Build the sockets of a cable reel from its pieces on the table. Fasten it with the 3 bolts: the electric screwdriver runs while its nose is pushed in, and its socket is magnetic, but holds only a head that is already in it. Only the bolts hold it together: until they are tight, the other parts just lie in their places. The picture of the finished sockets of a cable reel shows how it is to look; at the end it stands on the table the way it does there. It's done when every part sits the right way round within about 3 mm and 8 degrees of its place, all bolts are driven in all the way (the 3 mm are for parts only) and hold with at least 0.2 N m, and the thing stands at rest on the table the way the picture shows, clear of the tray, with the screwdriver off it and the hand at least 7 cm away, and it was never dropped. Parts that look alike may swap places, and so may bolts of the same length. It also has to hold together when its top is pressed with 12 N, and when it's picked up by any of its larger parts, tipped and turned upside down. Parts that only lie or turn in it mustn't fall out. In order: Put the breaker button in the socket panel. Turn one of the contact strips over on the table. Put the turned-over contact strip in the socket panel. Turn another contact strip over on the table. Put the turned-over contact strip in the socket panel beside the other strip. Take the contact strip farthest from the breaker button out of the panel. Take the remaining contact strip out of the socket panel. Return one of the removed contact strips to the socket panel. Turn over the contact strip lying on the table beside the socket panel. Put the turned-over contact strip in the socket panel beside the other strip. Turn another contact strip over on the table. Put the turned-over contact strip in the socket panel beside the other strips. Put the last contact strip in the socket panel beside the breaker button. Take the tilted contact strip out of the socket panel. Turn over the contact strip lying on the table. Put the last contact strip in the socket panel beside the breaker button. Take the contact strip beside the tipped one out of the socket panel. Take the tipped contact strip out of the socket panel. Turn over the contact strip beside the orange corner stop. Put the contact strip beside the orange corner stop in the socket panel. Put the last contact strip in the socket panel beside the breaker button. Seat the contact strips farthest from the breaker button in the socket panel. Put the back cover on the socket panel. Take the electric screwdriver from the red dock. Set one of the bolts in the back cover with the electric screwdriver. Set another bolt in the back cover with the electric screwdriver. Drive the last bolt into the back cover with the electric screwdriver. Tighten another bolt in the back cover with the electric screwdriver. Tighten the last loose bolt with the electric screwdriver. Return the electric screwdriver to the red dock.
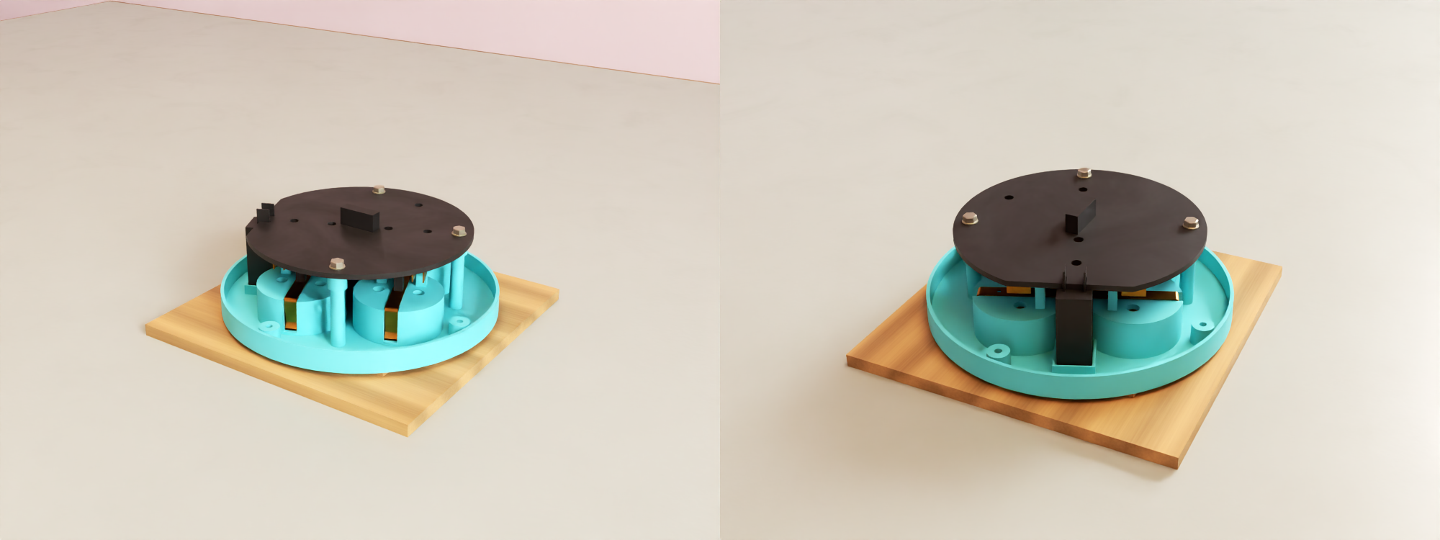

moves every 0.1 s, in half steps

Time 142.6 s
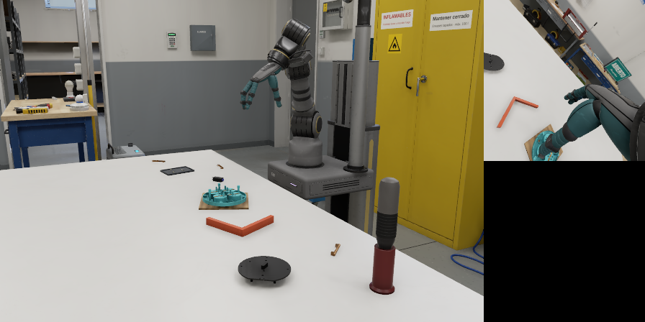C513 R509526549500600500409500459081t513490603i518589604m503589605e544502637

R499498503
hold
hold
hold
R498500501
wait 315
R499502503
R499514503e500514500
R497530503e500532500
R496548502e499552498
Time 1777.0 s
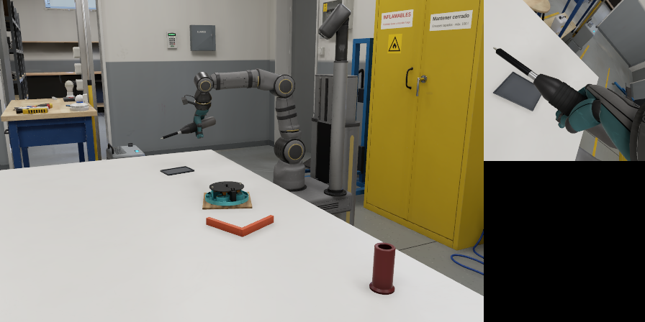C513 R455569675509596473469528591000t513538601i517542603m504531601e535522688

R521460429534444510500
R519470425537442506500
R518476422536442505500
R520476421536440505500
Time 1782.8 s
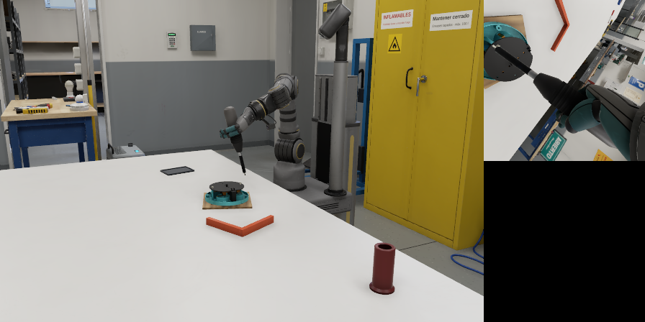C513 R480553588413542527478518404000t513538601i517542603m504531601e539523678

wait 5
Rm500503502
hold
hold
hold
hold
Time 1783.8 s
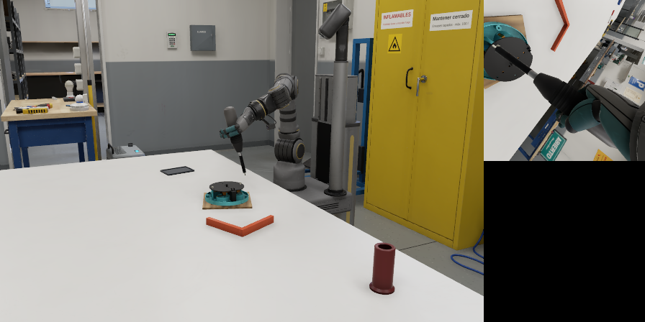C513 R480553588413542527478518404000t513538601i517542603m504531601e539523678

hold
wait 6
R494498502
R485500506496500502500
R472500511496500506500
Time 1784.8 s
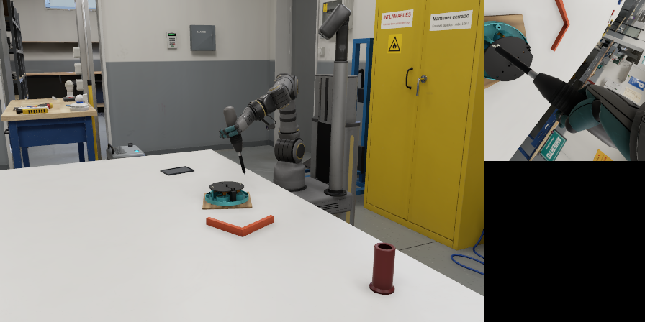C513 R479553588413541527478518404000t513538601i517542603m504531601e539523678

R462500518495500509500
R456502520494500511500
R454502519494500511500
R454506519494500511500
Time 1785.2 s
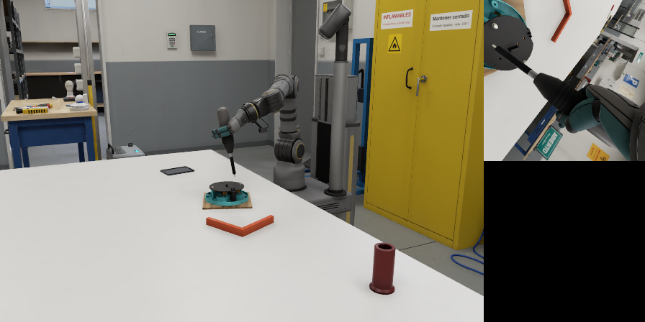C513 R473553590411537526477513404000t513538601i517542603m504531601e540523680

R456506518493498509500
R461508516493498509500
R471510508
R483512500
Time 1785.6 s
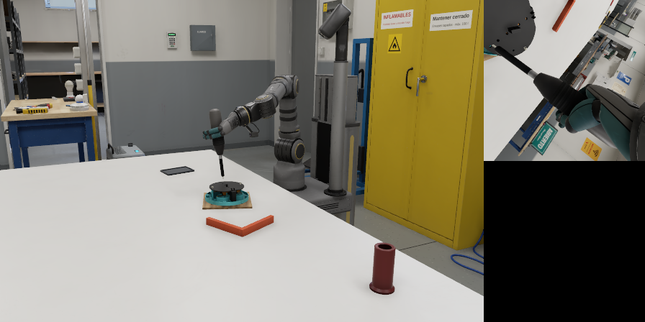C513 R466555592409532524477508403000t513538601i517542603m504531601e540523681

hold
hold
Rt508529481
R499498503
hold
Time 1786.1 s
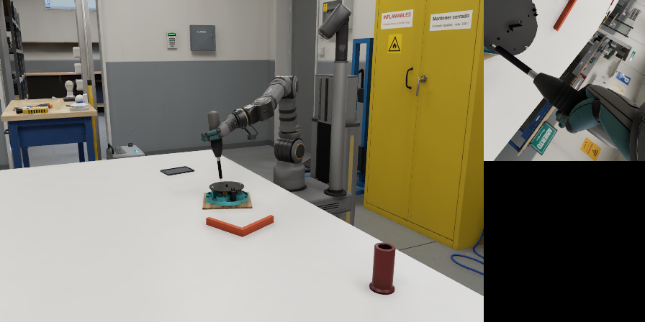C513 R465556592408532524477508403000t513538601i517542603m504531601e539523680

hold
hold
hold
hold
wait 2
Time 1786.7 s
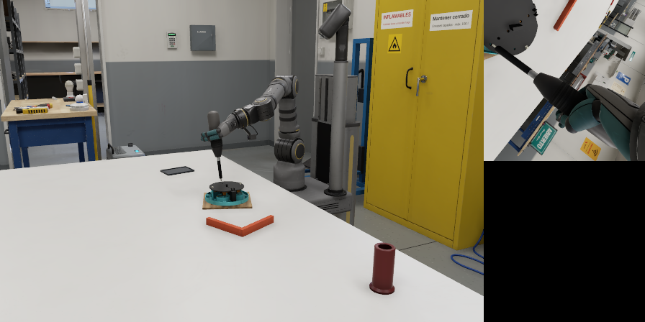C513 R465556592408532524477508403000t513538601i517542603m504531601e539523680

hold
hold
hold
hold
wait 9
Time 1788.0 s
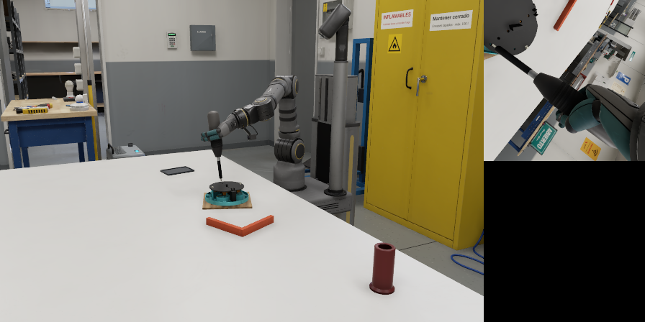C513 R465556592408532524477508403000t513538601i517542603m504531601e539523680

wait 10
R496498502
R494500502
hold
R496502502i499474481
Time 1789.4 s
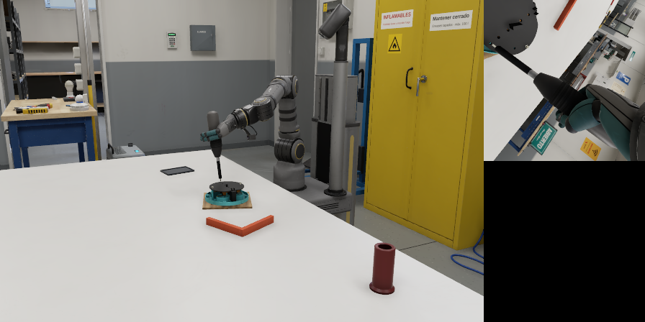C513 R464556592408532524477508403000t513538601i517542603m504531601e539523680

hold
R498502501
hold
R501502502m500503503
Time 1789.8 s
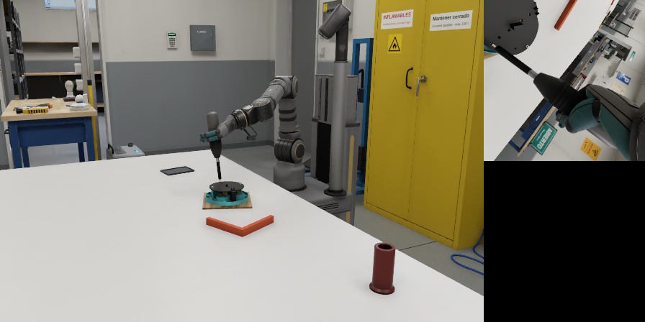C513 R464556592408532524477508403000t513538601i517542603m504531601e539523680

R501502502
R501502502
hold
hold
R498498501
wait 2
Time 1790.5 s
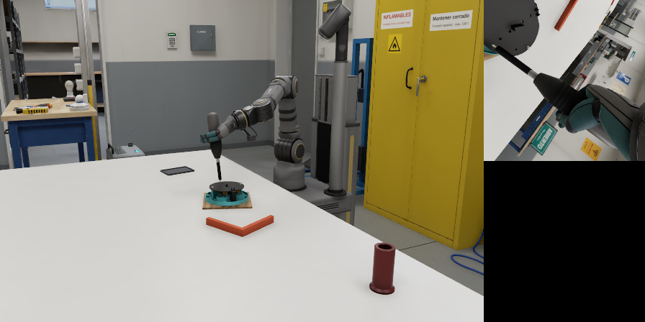C513 R464557592408532524477508403000t513538601i517542603m504531601e539523680

hold
hold
hold
hold
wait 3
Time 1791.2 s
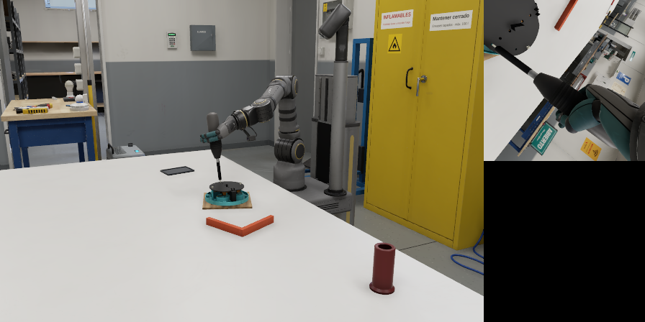C513 R464557592408532524477508403000t513538601i517542603m504531601e539523680

hold
hold
hold
hold
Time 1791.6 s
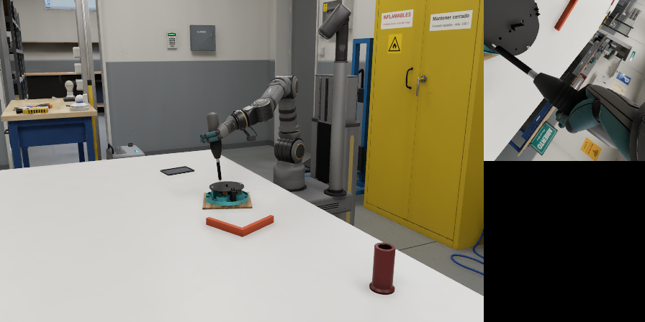C513 R464557592408532524477508403000t513538601i517542603m504531601e539523680

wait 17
R501496502
R501494502
hold
R501494502
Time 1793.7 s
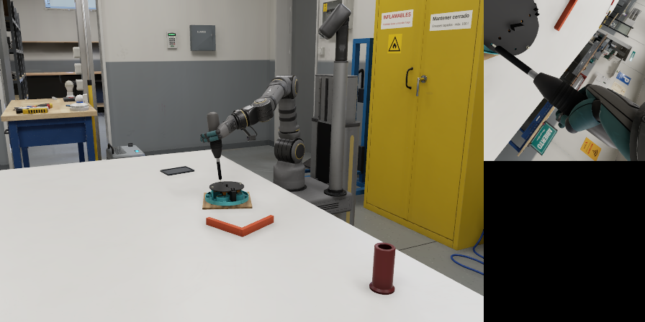C513 R465557592408532524477508403000t513538601i517542603m504531601e539523680

hold
R501498502
R499500503
R499502503
hold
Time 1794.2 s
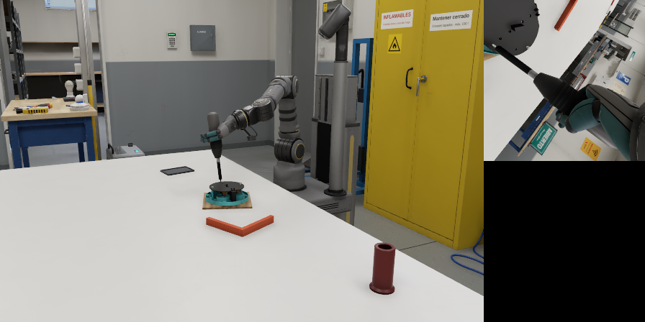C513 R465557592408532524477508403000t513538601i517542603m504531601e539523680

R499502503
hold
R498500501
R498500501
hold
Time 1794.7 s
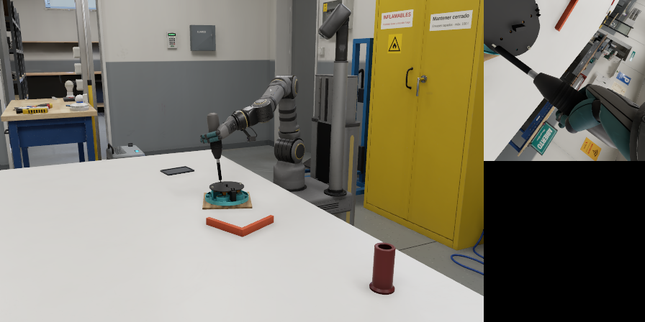C513 R465557592408532524477508403000t513538601i517542603m504531601e539523680

R499502503
R501502502
R501502502
R500502500
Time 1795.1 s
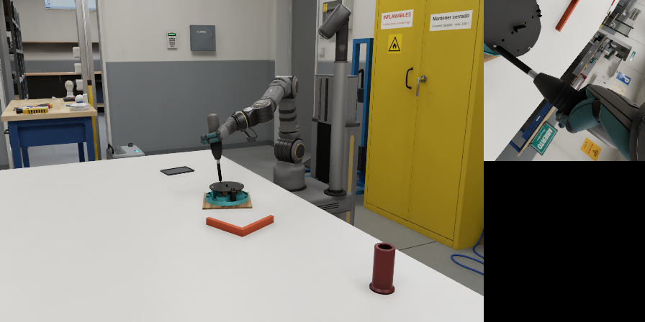C513 R465558592408532524477508403000t513538601i517542603m504531601e539523680

hold
R500502500
hold
R498502501
R498498501m500503502
hold
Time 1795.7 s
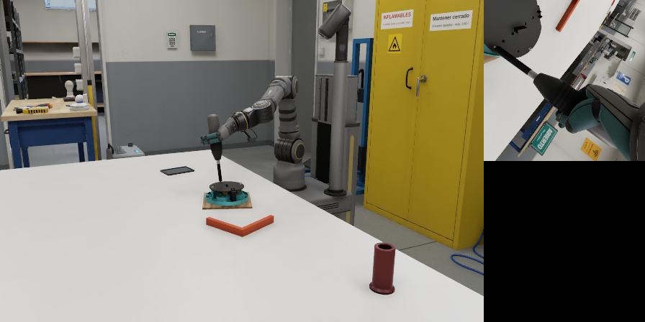C513 R465558592408532524477508403000t513538601i517542603m504531601e538523680

hold
hold
hold
hold
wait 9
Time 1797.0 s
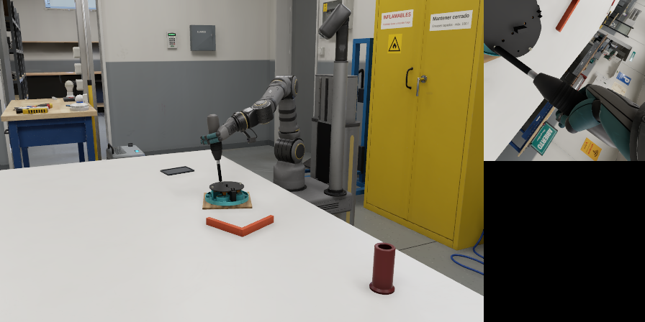C513 R465558592408532524477508403000t513538601i517542603m504531601e538523680

hold
hold
hold
hold
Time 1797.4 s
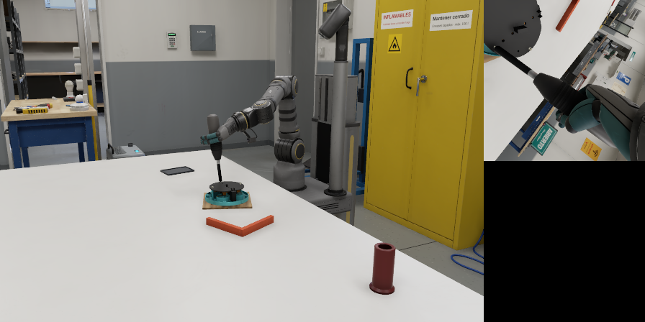C513 R465558592408532524477508403000t513538601i517542603m504531601e538523680

hold
hold
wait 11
R501496502
hold
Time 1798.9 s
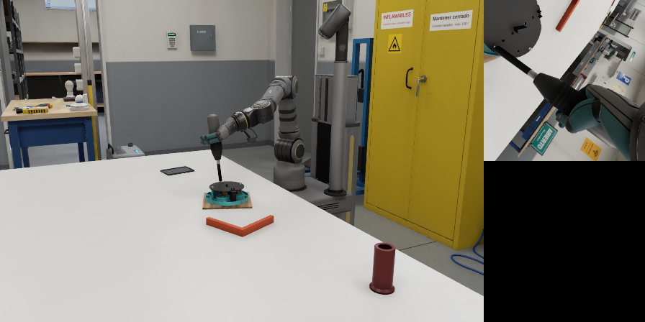C513 R465558592408532524477508403000t513538601i517542603m504531601e539523680

hold
R500496504
hold
hold
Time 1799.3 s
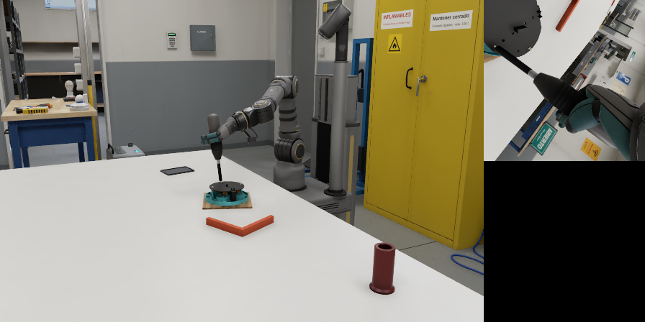C513 R465558592408532524477508403000t513538601i517542603m504531601e539523680

R500500504
R500504504t508529482
R500506504
R499508503
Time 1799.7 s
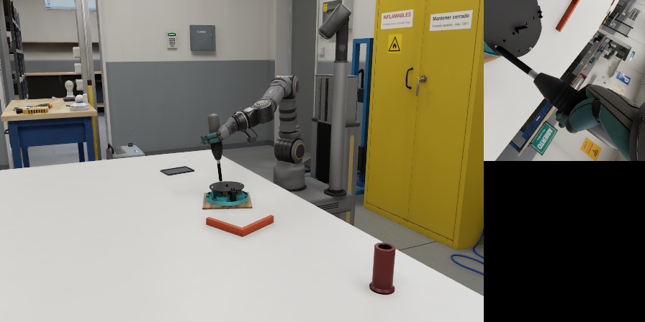C513 R465558593408532524477508403000t513538601i517542603m504531601e539523680

R499510503
hold
R501508502
hold
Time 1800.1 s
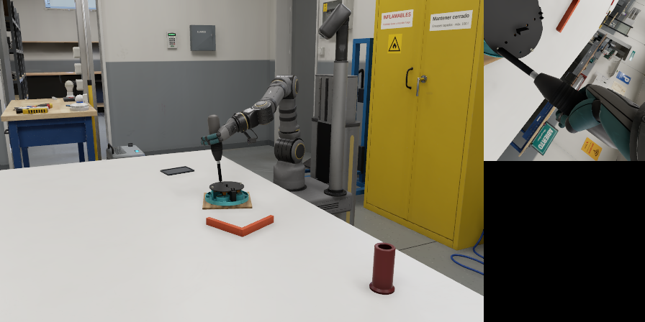C513 R465559593409533524477507403000t513538601i517542603m504531601e539523680

R502504504501500502500
R504502505498500505500
R507502506497500508500
R509502507494500511500
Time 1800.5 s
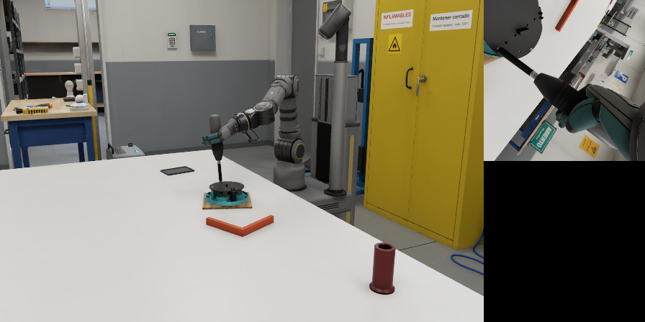C513 R466559594408531524477505403000t513538601i517542603m504531601e540523681

R512504508494500511500
R512504508494500513500
R511504506496500510500
hold
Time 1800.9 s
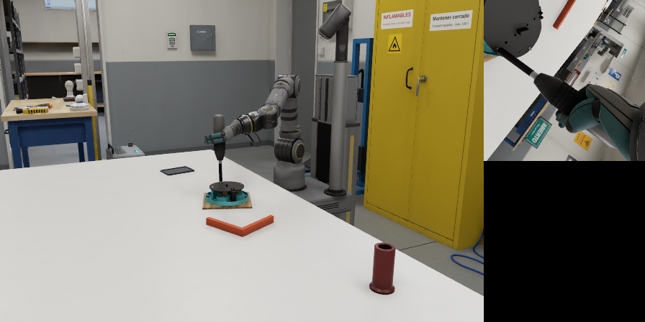C513 R468558595406526523477500403000t513538601i517542603m504531601e541522682

hold
hold
hold
hold
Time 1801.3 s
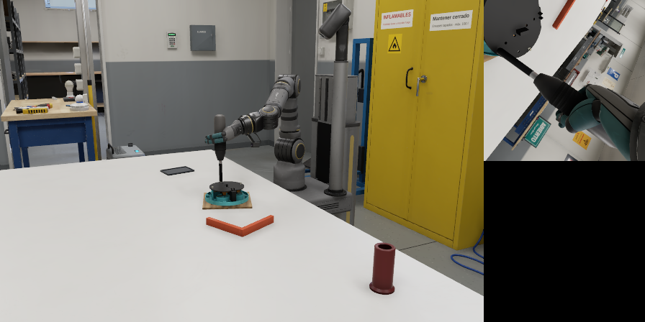C513 R468558595406525522477499403000t513538601i517542603m504531601e541522682

R498502501
R497500499
R497496499
R497496499
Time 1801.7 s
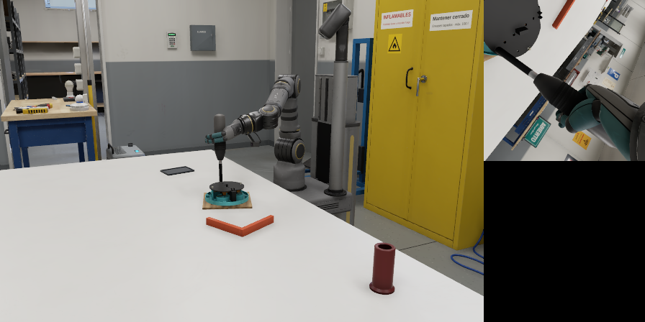C513 R468558595406525522477500403000t513538601i517542603m504531601e541522682

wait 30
Rm500504503
hold
hold
hold
hold
hold
hold
hold
hold
hold
hold
hold
hold
hold
hold
hold
hold
Rt509529481
hold
hold
hold
hold
hold
hold
hold
hold
hold
R499502503
hold
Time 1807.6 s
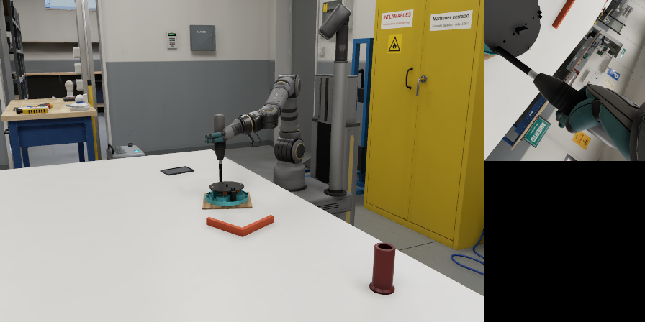C513 R468558595406525523477500403000t513538601i517542603m504531601e541522682

R498504501
hold
hold
R498502501
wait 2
R498504501
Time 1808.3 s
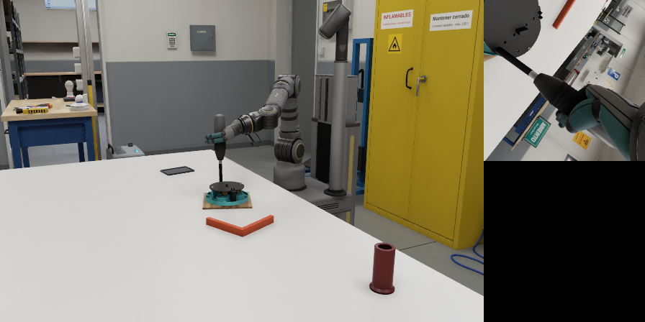C513 R468558595406525523477500403000t513538601i517542603m504531601e541522682

hold
hold
R498502501
hold
